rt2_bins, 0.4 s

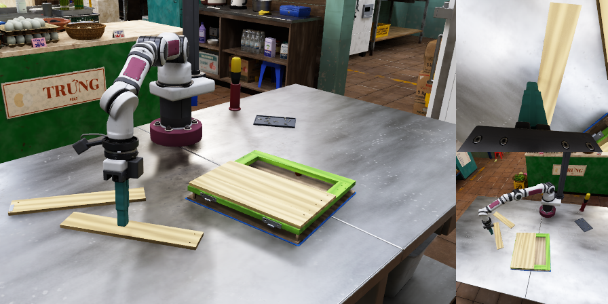R 394 -454 54, 6 -9 -99, -55 83 -11, 0. Camera 1113 -875 559, -65 65 -40, 70 71 2

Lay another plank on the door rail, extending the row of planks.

0 122 137 133 133 132 125 80
